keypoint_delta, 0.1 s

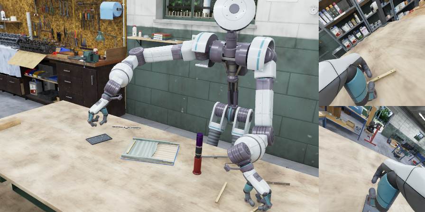R -359 705 1624, 0 100 0, -82 0 -58, 7, tips 24 39 133, 27 78 135, 9 54 93. L 458 837 1052, 4 100 -5, -70 7 71, 7, tips 24 -39 133, 26 -78 136, 9 -54 93. Base. Camera 1608, 1 33 94, 100 -3 0

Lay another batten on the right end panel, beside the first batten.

R500500500496500497504500503t500500500i500500500m500500500 L499502500503500496497500502t500501500i500500500m500500500 B500500500
